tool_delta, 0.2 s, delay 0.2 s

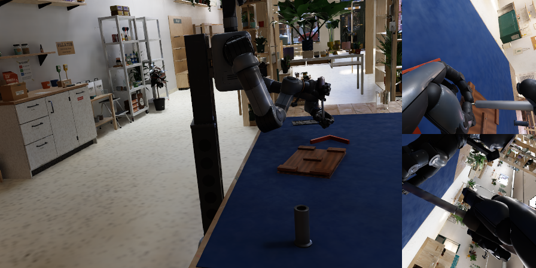R 600 322 1715, 86 27 -44, 46 -1 89, 0, tips 66 96 78, 24 36 81, 6 30 71, -12 27 66. L 554 454 1738, -48 -3 -88, -74 -53 42, 0, tips 17 -40 107, 24 -52 109, 6 -44 68, -13 -42 60. Base. Camera 576, -3 25 97, 99 11 0

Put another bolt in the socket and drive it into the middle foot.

R499505499494500498500t501499501i500500493m500503493r500503493 L500500500t501498499i500504497m500500501r500500501 B500500500
